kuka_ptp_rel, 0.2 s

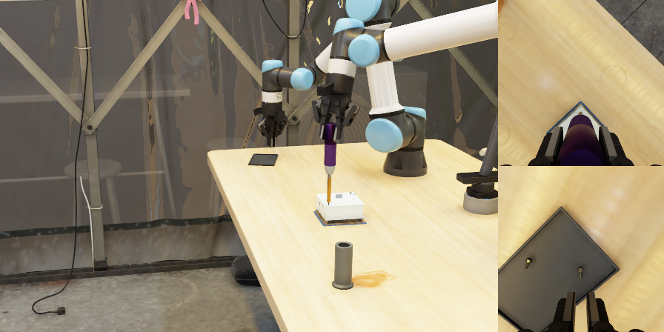R joints -48 12 121 133 90 -166, 480 -684 70, 0 0 -100, -88 -48 0, 10. L joints 37 9 95 107 107 82, 470 31 262, 22 20 -95, 71 -70 1, 32. Camera 979 1712 656, -16 -95 -27, -99 17 -1

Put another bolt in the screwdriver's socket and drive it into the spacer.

L: PTP_REL {A1 -0.01, A2 0.08, A3 0.22, A4 0.30, A5 0.00, A6 -0.01}
L: GRIP(21.8)
